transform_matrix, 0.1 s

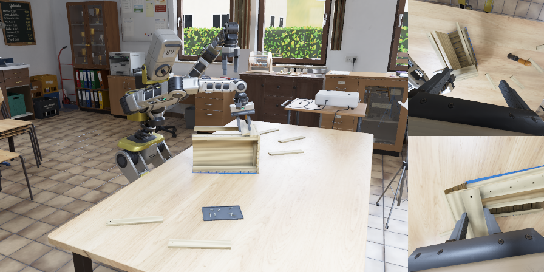R 586 -17 210, 12 8 -99, -85 -50 -14, 36. L 447 98 464, 0 0 -100, 0 100 0, 110. Base. Camera 1252 -1495 662, -50 82 -29, 86 52 0
right matrix: 0.505 -0.855 0.118 0.586 -0.863 -0.499 0.082 -0.017 -0.011 -0.143 -0.990 0.210; gripper: 0.036
left matrix: -1.000 0.001 0.003 0.447 0.001 1.000 -0.002 0.098 -0.003 -0.002 -1.000 0.464; gripper: 0.110
base: 0.000 0.000 0.000

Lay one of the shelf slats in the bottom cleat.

right matrix: 0.498 -0.859 0.119 0.585 -0.867 -0.491 0.081 -0.017 -0.011 -0.143 -0.990 0.208; gripper: 0.025
